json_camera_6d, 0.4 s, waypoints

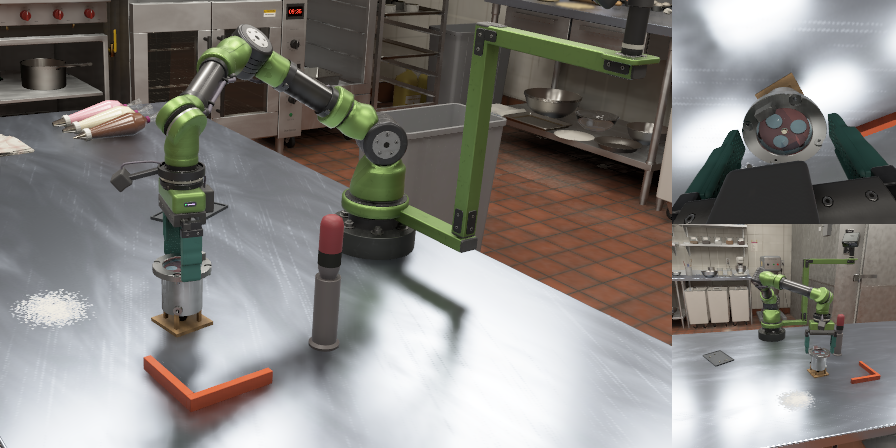R -237 54 1338, -6 93 36, 41 36 -84, 94. Camera 657, 6 -93 -36
{"arm": {"position": [-0.237, 0.054, 1.338], "rotation": [0.912, -0.096, 0.399, 0.406, 0.356, -0.842], "gripper": 0.094}}

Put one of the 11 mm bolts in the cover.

{"arm": {"position": [-0.237, 0.036, 1.334], "rotation": [0.925, -0.084, 0.371, 0.375, 0.359, -0.855], "gripper": 0.094}}
